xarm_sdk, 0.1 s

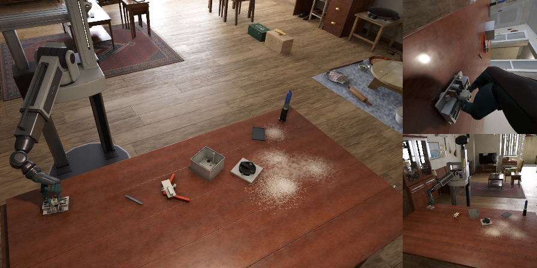R 656 -194 805, 65 -16 -74, 23 97 0, 4, tips 15 31 122, 16 67 123, 7 32 70, -8 28 64, -17 31 56. Base. Camera 1652 -25 1919, -65 38 -66, 47 88 3
arm.set_servo_cartesian([655.8, -194.3, 805.2, -179.7, 42.2, 166.7])
arm.set_gripper_position(33)
arm.move_thumb(14.9, 31.1, 121.9)
arm.move_index(15.6, 67.2, 122.8)
arm.move_middle(6.7, 32.2, 69.9)
arm.move_ring(-7.7, 28.3, 64.1)
arm.move_little(-16.7, 30.9, 56.4)
base.move(0.0, 0.0, 0.0)

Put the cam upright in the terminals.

arm.set_servo_cartesian([655.9, -194.9, 803.3, -182.1, 41.8, 163.6])
arm.set_gripper_position(0)
arm.move_thumb(16.4, 42.1, 119.1)
arm.move_index(17.1, 56.1, 120.8)
arm.move_middle(6.6, 32.2, 69.7)
arm.move_ring(-7.9, 28.4, 62.9)
arm.move_little(-16.0, 30.9, 57.0)
base.move(0.0, -0.2, 0.0)
